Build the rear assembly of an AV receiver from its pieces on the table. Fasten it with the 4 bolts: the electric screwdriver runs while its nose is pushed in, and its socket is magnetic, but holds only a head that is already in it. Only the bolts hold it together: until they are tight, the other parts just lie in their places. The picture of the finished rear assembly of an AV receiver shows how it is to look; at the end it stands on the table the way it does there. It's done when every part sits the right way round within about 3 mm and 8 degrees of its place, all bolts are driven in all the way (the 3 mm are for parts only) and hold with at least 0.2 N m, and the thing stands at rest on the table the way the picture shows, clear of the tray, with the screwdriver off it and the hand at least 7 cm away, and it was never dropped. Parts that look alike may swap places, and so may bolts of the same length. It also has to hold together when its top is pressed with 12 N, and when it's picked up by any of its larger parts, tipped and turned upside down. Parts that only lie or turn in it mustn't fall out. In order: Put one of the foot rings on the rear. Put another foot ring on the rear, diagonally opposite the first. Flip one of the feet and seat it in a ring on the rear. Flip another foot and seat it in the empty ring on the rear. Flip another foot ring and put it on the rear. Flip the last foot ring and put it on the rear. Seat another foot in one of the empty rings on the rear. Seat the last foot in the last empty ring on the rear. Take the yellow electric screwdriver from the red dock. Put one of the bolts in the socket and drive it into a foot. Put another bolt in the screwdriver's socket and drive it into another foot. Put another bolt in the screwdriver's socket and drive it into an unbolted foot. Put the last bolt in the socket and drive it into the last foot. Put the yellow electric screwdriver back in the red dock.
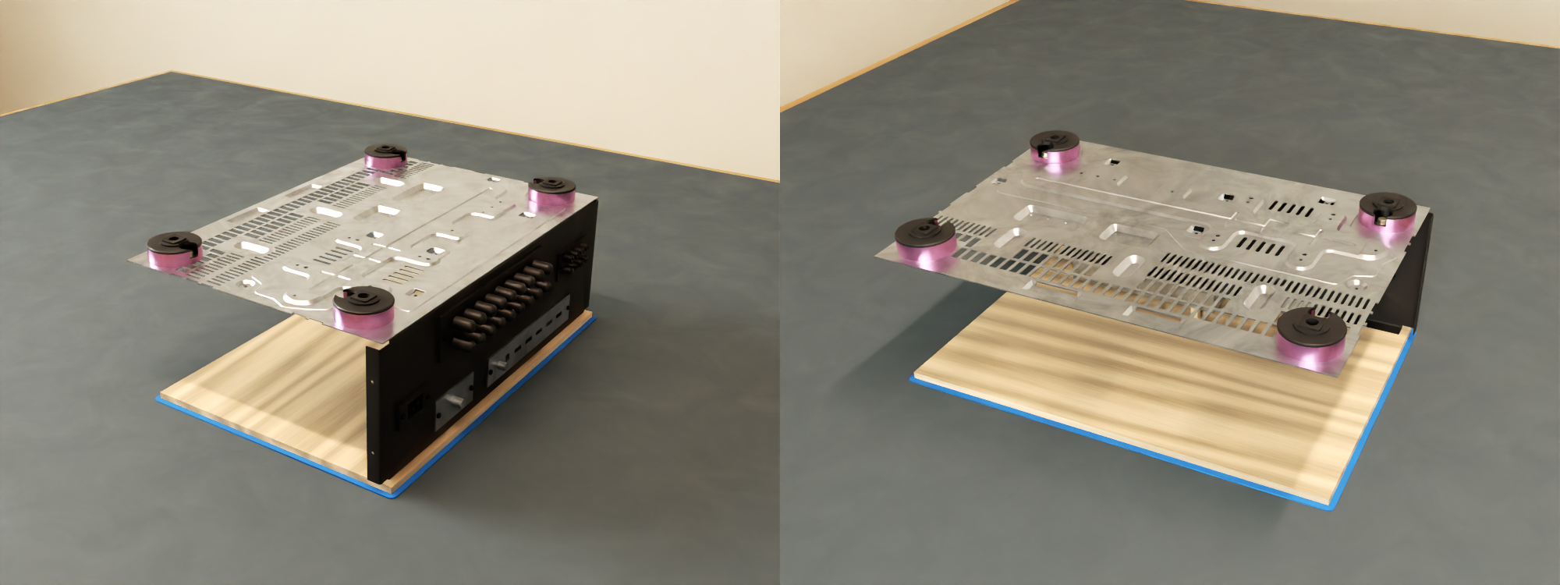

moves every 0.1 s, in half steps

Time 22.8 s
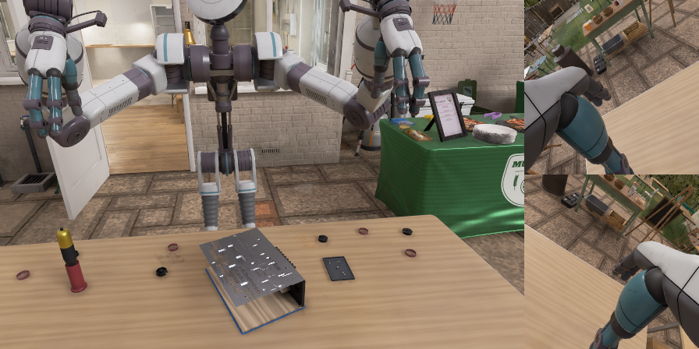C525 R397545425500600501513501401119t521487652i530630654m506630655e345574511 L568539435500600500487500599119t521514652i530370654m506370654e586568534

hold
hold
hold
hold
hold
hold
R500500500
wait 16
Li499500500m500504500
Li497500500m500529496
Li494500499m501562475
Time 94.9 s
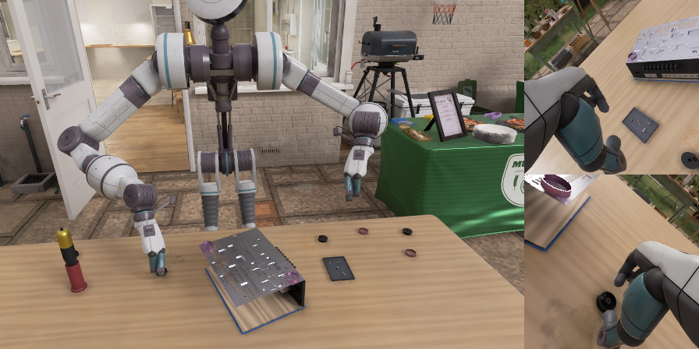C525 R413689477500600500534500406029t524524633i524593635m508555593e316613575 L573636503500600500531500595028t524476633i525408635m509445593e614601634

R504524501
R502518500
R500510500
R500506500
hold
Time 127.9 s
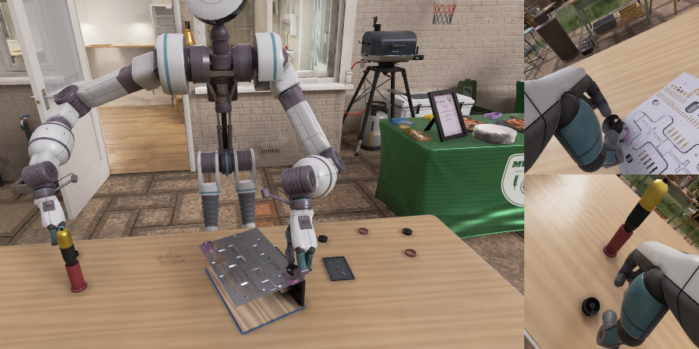C525 R324678500500600501546501411028t524524633i524592635m509554593e294582625 L521660440487599496474501596014t524467633i526419636m509445587e565636571

L496516499499500508500m500500501
L498512500499498506500
L502510500
L502508500
L504506501
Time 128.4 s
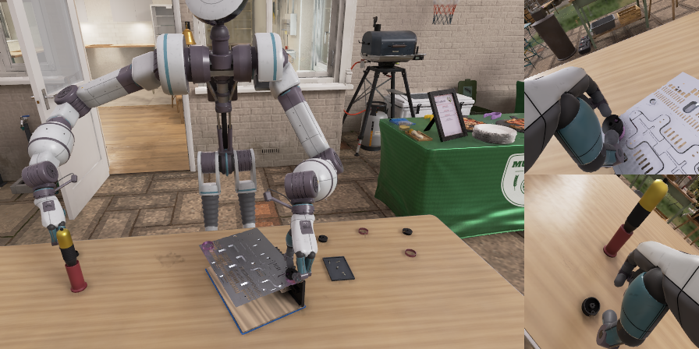C525 R324678500500600501546501411028t524524633i524592635m509554593e294582625 L521663440482598495473500596014t524467633i526419636m509445588e565637573

L504504501
L504506501
L504504501500500498500
L502504502501500494500
L498502502502500490500
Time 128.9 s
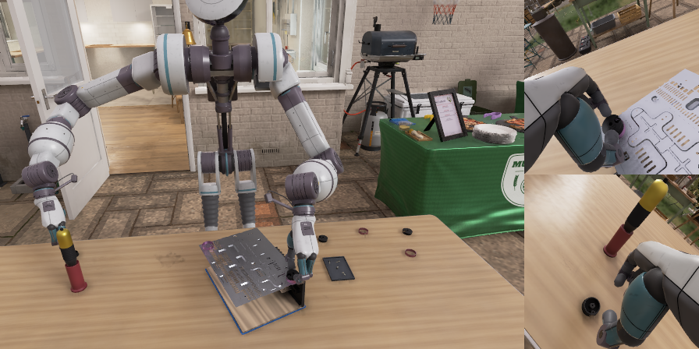C525 R324678500500600501546501411028t524524633i524592635m509554593e294582625 L522664440483598495473500596014t524467633i526419636m509445588e565637573

L494502501502500488500
L494504501504500487500
L496502499504500487500
L496500499504500489500e496488489
hold
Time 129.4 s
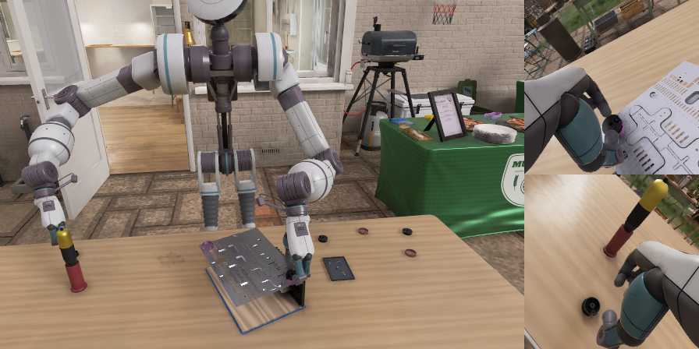C525 R324678500500600501546501411028t524524633i524592635m509554593e294582625 L521665441494600498473500596014t524467633i526419636m509445588e563636570

L498498500501500496500
hold
hold
Li500500499
Lt500501500i500499500
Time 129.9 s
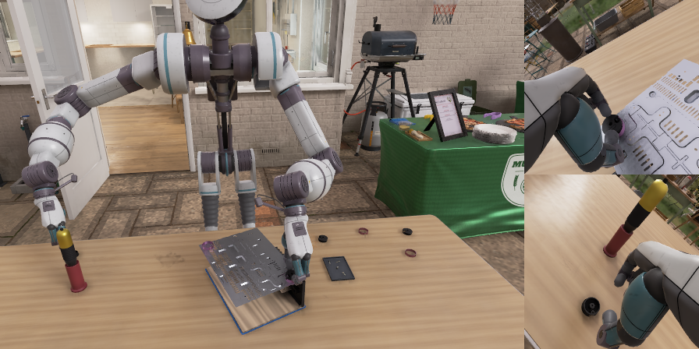C525 R324678500500600501546501411028t524524633i524592635m509554593e294582625 L521665441496600498473501596014t524467633i526419636m509445588e563635570

Lt500502500
Li500498500
Lt500503500i500497500
Lt500506500i499493500m500500501
Lt500508503i499491500m500500503
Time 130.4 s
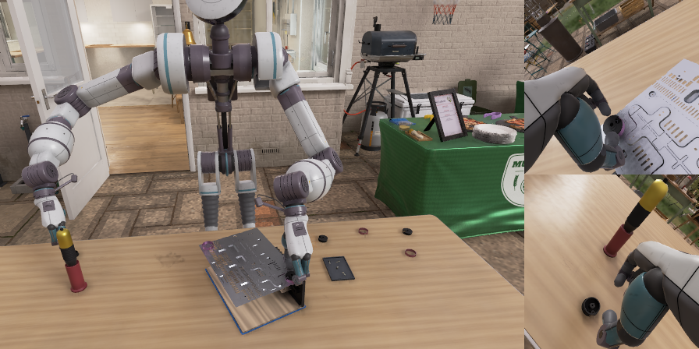C525 R324678500500600501546501411028t524524633i524592635m509554593e294582625 L521665441496600498473501596020t524471633i526415635m509445588e563635570

Lt500505501m500500504
Lm500500504
hold
hold
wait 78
R500502500500504500500
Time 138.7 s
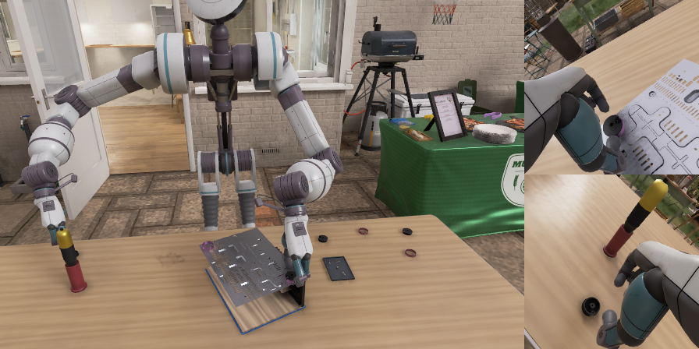C525 R324678500500600501546501411028t524524633i524592635m509554593e294582625 L521665441496600498473501596029t524476634i525408635m509446593e563635570

R502504502500510500500
R505508505500518500500
R507512505498524500500
R507518507498532500500
R507522507500538500500
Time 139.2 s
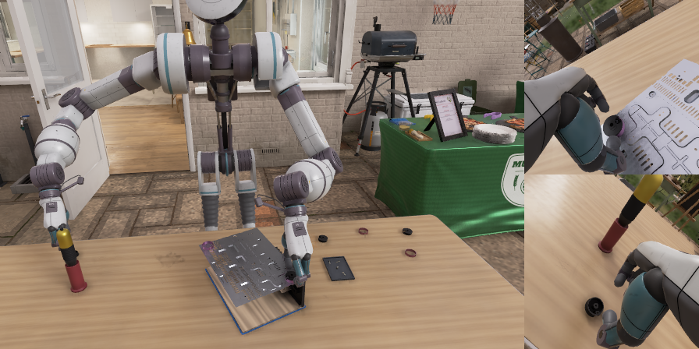C525 R325680500500600500534500406028t524524633i524592635m509554593e297587629 L521665441496600498473501596029t524476634i525408635m509446593e563635570

R509524508500540500500
R509526506500540502500
R507528505498538502500
R506528503498536502500
R504528503500528502500
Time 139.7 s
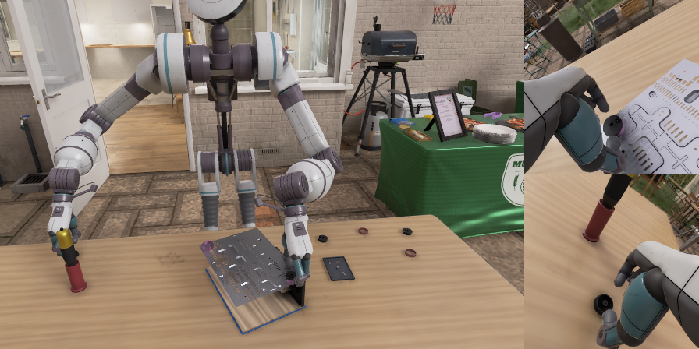C525 R327687502501600500498500400028t524524633i524592635m509554593e310608639 L521665441496600498473501596029t524476634i525408635m509446593e563635570

R502526500500520502500
R500524500500512502500
R500520502500506500500
R500512500
R502508500
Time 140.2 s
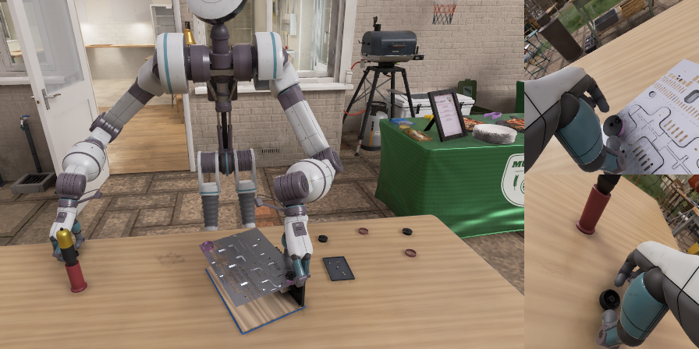C525 R327692502500600500487500401028t524524633i524592635m509554593e317616640 L521665441496600498473501596029t524476634i525408635m509446593e563635570

hold
R500502500
hold
Rt500503500i500497500
Rt500506500i501493500
Rt500509500i501490500
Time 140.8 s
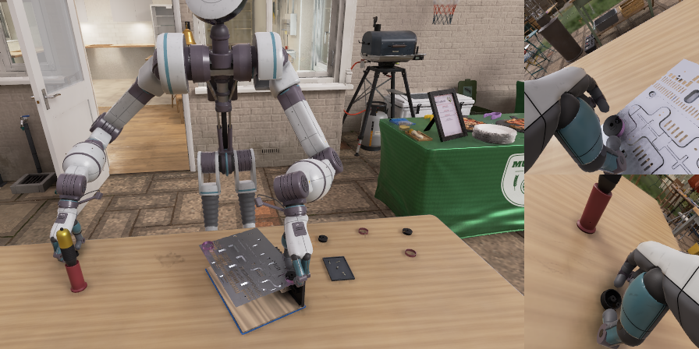C525 R327692502500600500487500401024t524527633i525589635m509554593e317616640 L521665441496600498473501596029t524476634i525408635m509446593e563635570

Rt500508500i501493500
Rt500501499i500499499m500500499
Rt500502499i500498499m500500497
Rt500501499i500499499m500499496
Ri500497500m500500496
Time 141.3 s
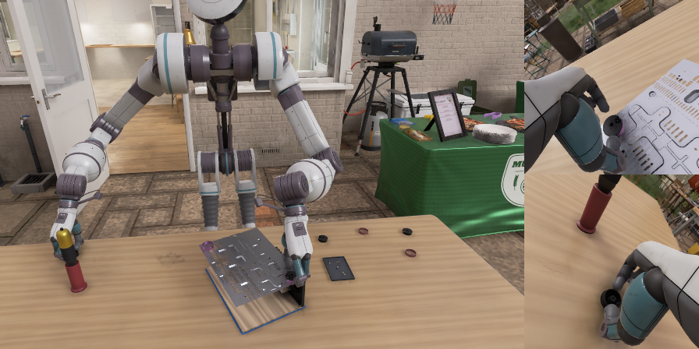C525 R327692502500600500487500401014t524533633i526583634m509554590e317616640 L521665441496600498473501596029t524476634i525408635m509446593e563635570

Rt500503499i500497499m500500496
Rt500504499i500496499m500500496
Rt501505499i501495499m500500496
Rt501506499m500500496
Rt501506498i501494498m500500496
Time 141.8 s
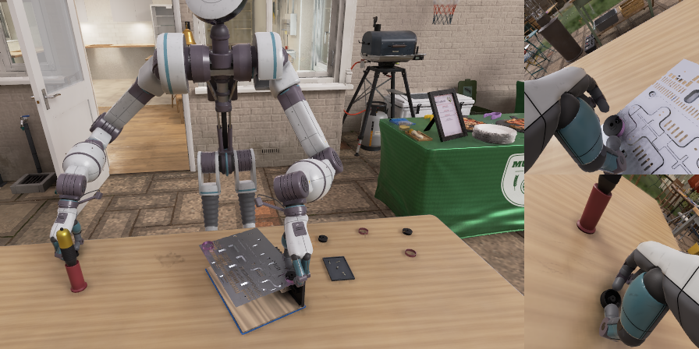C525 R327692502500600500487500401014t524534633i526582635m509554584e317616640 L521665441496600498473501596029t524476634i525408635m509446593e563635570

Rt501507498i501493498
Rm500501497
Rt500507498
Rm500501498
Rm500501499
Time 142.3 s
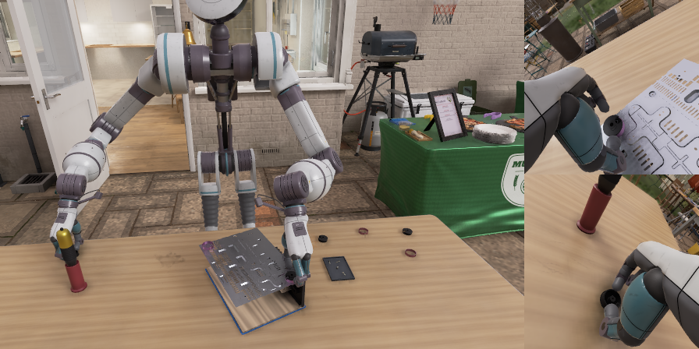C525 R327692502500600500487500401014t524534633i526582635m509555580e317616640 L521665441496600498473501596029t524476634i525408635m509446593e563635570

hold
R500500500 L500500500
R500498500
R502488500
R504478499498500500500t501507497
R506464499496496497500
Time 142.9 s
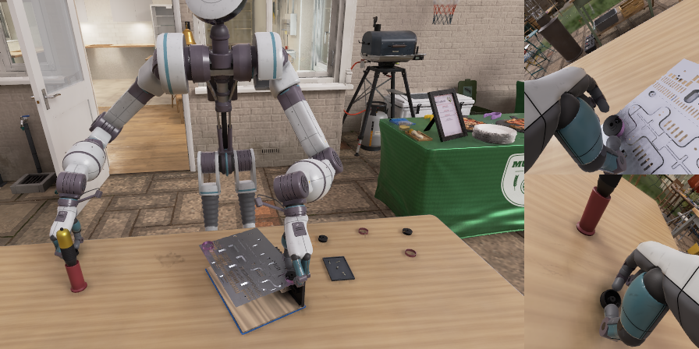C525 R327691502500600500487500401014t524534634i526582635m509556579e317616641 L521665441496600498473501596029t524476634i525408635m509446593e563635570

R508456501493494495500
R510444500491492492500
R516440501490492490500e477462516
R518436499490490490500
R522436502490490490500
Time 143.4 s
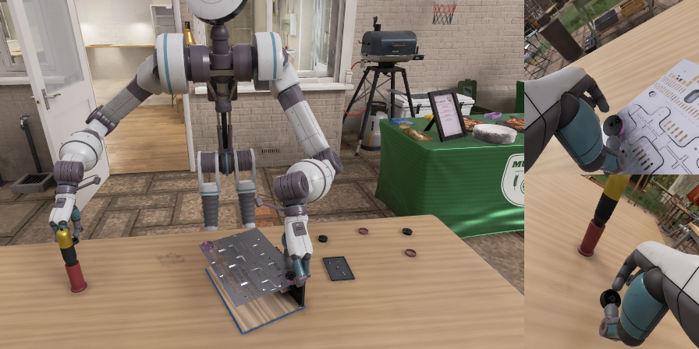C525 R331677502507599492494493400014t524534633i526582635m509556579e312608644 L521665441496600498473500596029t524476634i525408635m509446593e563636570

R523434498488490488500
R524438500490490488500
R524440500490490488500
R524438500488488488500
R526440501488488488500
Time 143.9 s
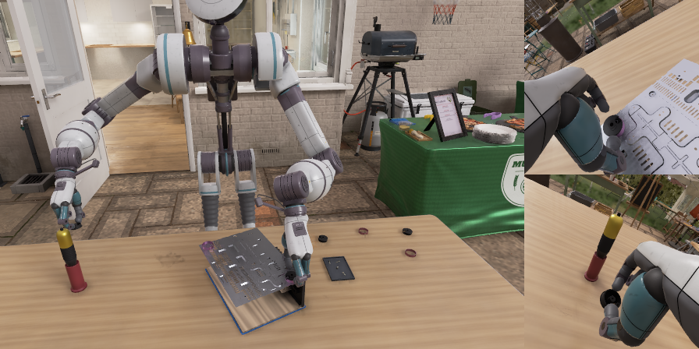C525 R338660501517597484502483401014t524534633i526582635m509556579e308599648 L521665441496600498473501596029t524476634i525408635m509446593e563636570

R527442499490490488500
R527446499492490488500
R525452498492492488500
R520464500494494491500
R513476498495496493500
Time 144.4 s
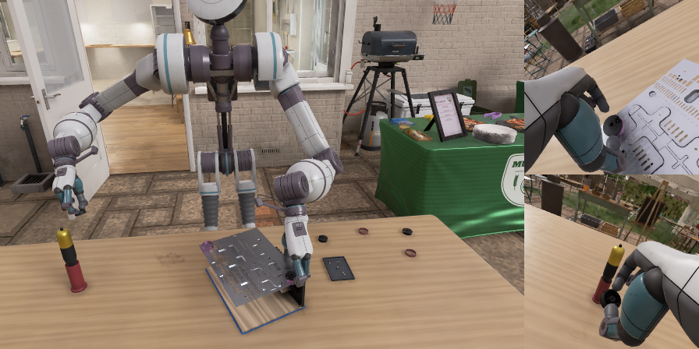C525 R344647501527594478507475403014t524534633i526582635m509556579e306594650 L521665441496600498473501596029t524476634i525408635m509446593e563636570

R506488499
hold
hold
R500500500
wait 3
Re510518502
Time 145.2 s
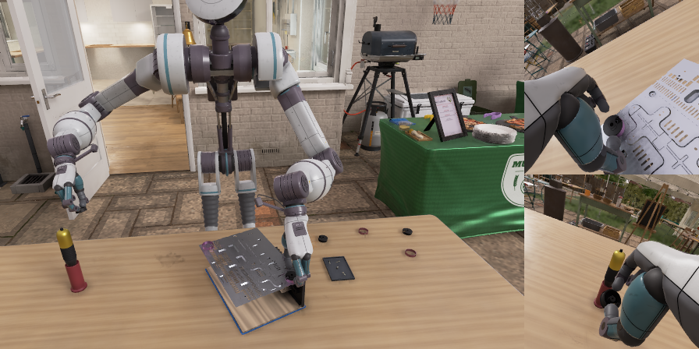C525 R345646501529593477508474404014t524534633i526582635m509556579e305593650 L521665441496600498473501596029t524476634i525408635m509446593e563636570

Re520532503 Le500496502
hold
hold
hold
hold
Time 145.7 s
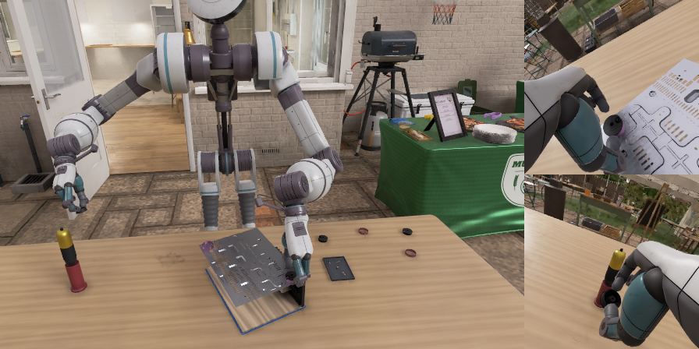C525 R345646501529593478508474404014t524534633i526582635m509556579e308597650 L521665441496600498473500596029t524476634i525408635m509446593e563635570

hold
hold
hold
hold
R502496500500498498500i501493497
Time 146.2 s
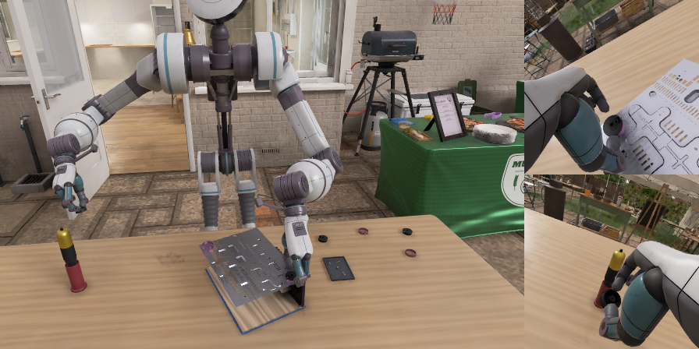C525 R345646501529593477508474404014t524534633i526582635m509556579e308597650 L521665441496600498473501596029t524476634i525408635m509446593e563635570

R506490499498496498500
R513480498497496495500
R523470498495494493500
R531462499494490489500
R539454499490488486500
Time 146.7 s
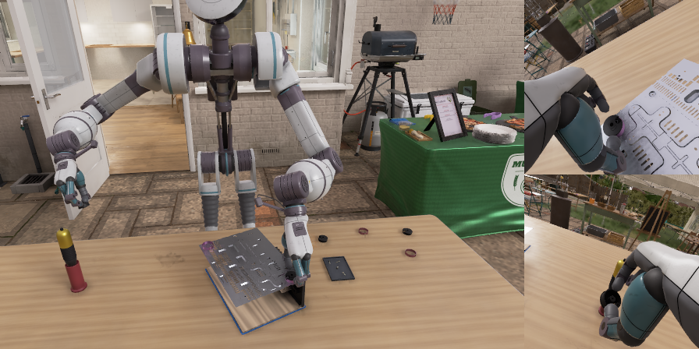C525 R349641500533591476510471405014t524534633i526582635m509556579e307596650 L521665441496600498473501596029t524476634i525408635m509446593e563635570

R543452497490488486500
R545452496490490486500
R547456496491490484500
R549458497491488484500
R551462497493488484500
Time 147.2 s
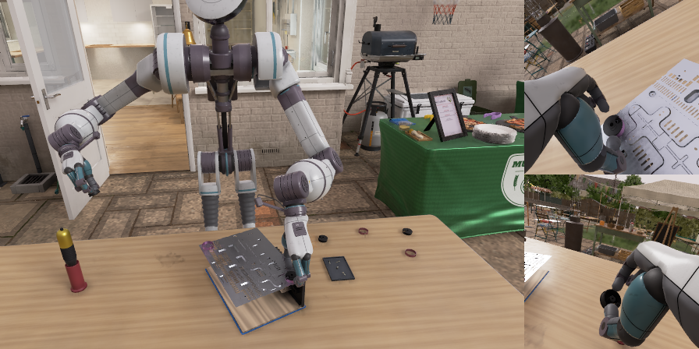C525 R362628500548584473516461409014t524534633i526582635m509556579e308598649 L521665441496600498473501596029t524476634i525408635m509446593e563635570

R552462495493488484500
R554466495493490484500
R556468494493490484500t500507498
R558472494493488484500
R558474494493488484500
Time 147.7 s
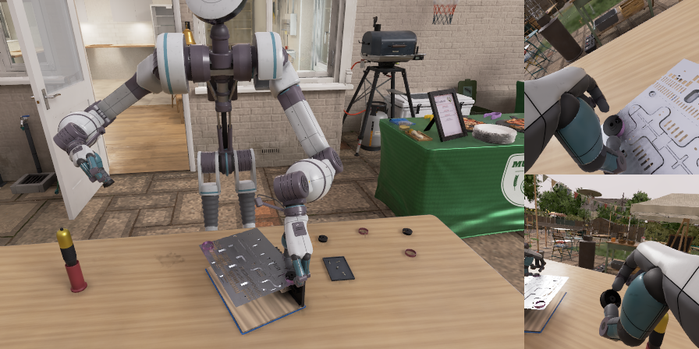C525 R376619498560575473519453414014t524534634i526582635m509556579e309604644 L521665441496600498473501596029t524476634i525408635m509446593e563635570

R558478496495488485500
R558478496495490485500
R558480494495490483500
R560480494495490483500e515534472
R560482494495490485500
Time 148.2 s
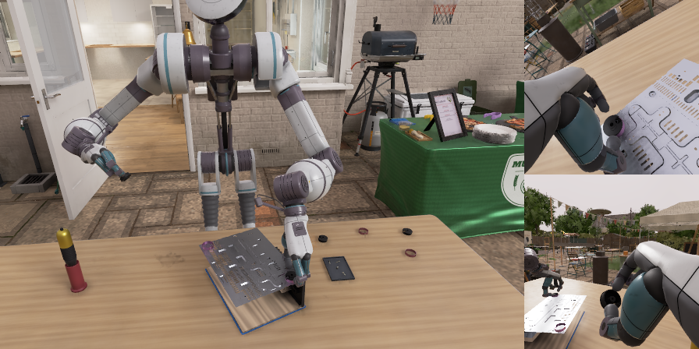C525 R391613497572565476520447418014t524534634i526582635m509556579e312611637 L521665441496600498473501596029t524476634i525408635m509446593e563635570

R558484494495490485500
R558482494495490485500
R560486494495488485500
R562490495495488485500e528540466
R560492492497490483500
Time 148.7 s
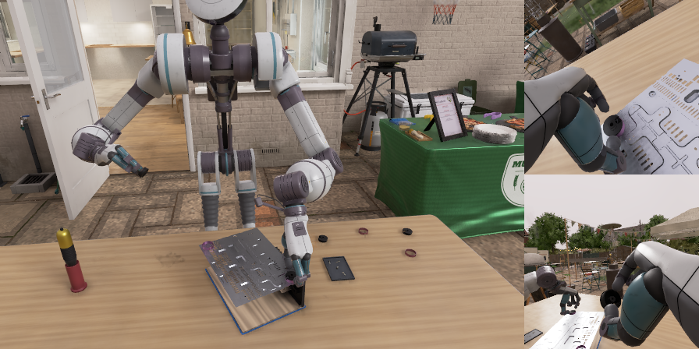C525 R405609496581556480521441422014t524534634i526582635m509556579e318621629 L521665441496600498473501596029t524476634i525408635m509446593e563636570

R558490492497490483500
R558494492497490485500
R560490492497490485500
R560490492498490486500
R560492494498490486500
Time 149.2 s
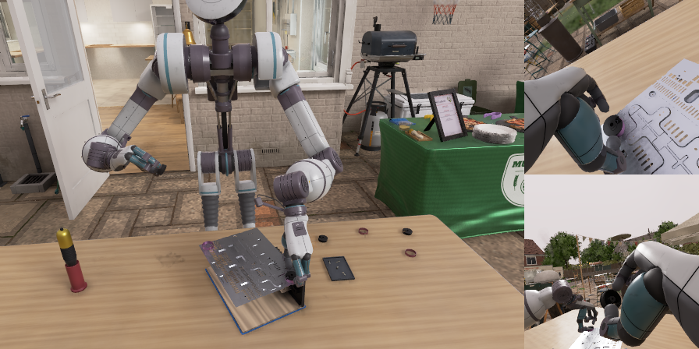C525 R422606494589543486519436425014t524534634i526582635m509556579e327631620 L521665441496600498473501596029t524476634i525408635m509446593e563635570

R558494494499490484500
R558496494499490484500e548540470
R560498492498490486500
R560496494498490486500
R560496494498492486500
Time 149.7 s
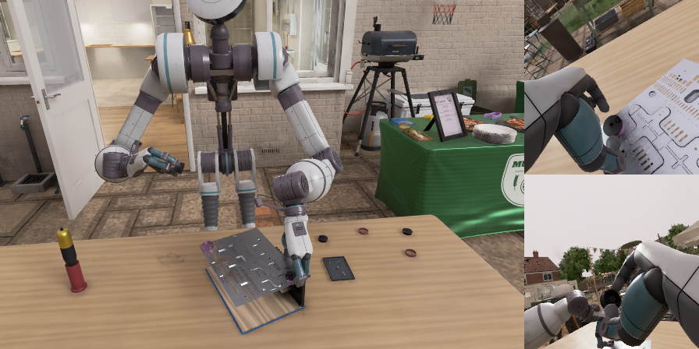C525 R436605493595532493517433428014t524534634i526582635m509556579e339641612 L521665441496600498473501596029t524476634i525408635m509446593e563635570

R560498494498492486500
R560498494498490486500
R560500494501490484500
R560502492501490484500
R560500492500490486500e559526474
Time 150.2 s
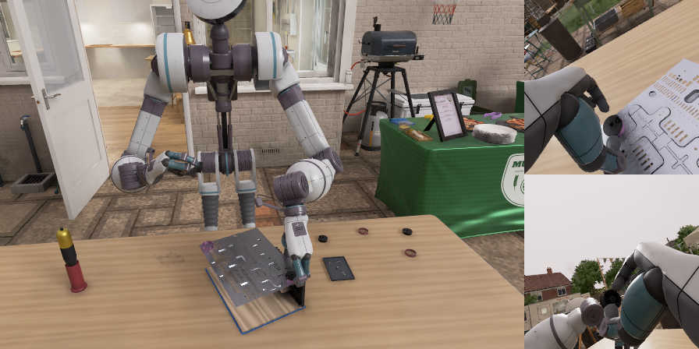C525 R453604492598517502514430429014t524534634i526582635m509556579e355650606 L521665441496600498473501596029t524476634i525408635m509446593e563635570

R560500492500490486500
R560500492500492486500
R560502492500492486500
R556500494502492488500
R550500495502492488500e548514480
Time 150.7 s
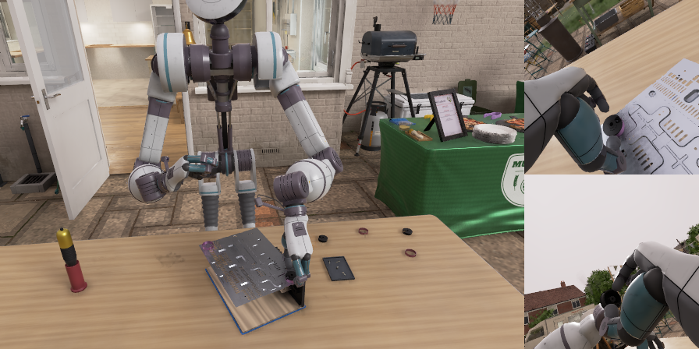C525 R468603490599505510511429430014t524534634i526581635m509556579e371656600 L521665441496600498473501596029t524476634i525408635m509446593e563635570

R538502494502494490500
R525502496501496494500
R513500498
R506500501
R502502502500500500500
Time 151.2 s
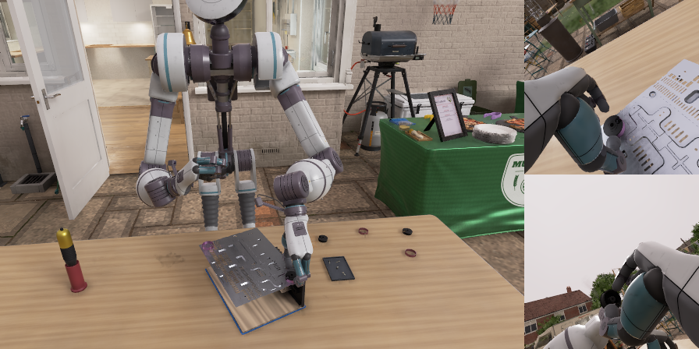C525 R474603489599500513510429430014t524534634i526581635m509556579e377657598 L521665441496600498473501596029t524476634i525408635m509446593e563635570

R500500500
hold
hold
hold
L500496500
L500488500
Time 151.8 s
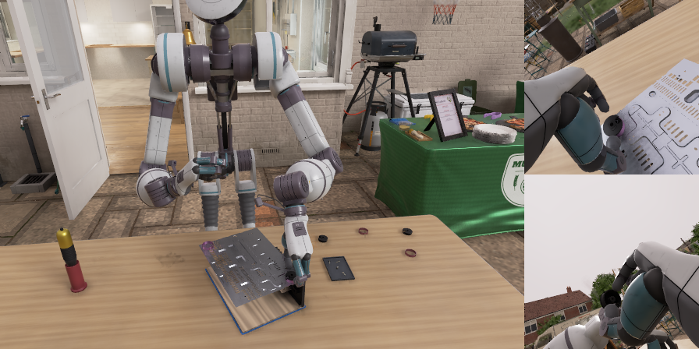C525 R474603489599500513510429430014t524534634i526581635m509556579e377657598 L521665441496600498473501596029t524476634i525408635m509446593e563635570

L500476500498502502500
L499466504497502504500
L499454508492504509500
L496442511489508516500
L495434517484510522500
